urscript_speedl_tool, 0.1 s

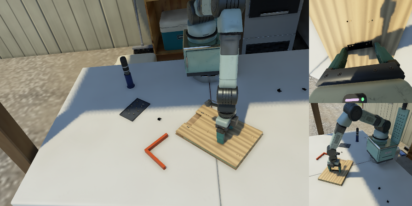R 169 859 697, -1 100 0, 58 0 81, 82. Camera 1654, -11 67 74, 99 16 0

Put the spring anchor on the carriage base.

speedl(in_tool([0.000, 0.000, 0.000, -0.03, -0.03, 0.00]), a=5)
rq_move(39)
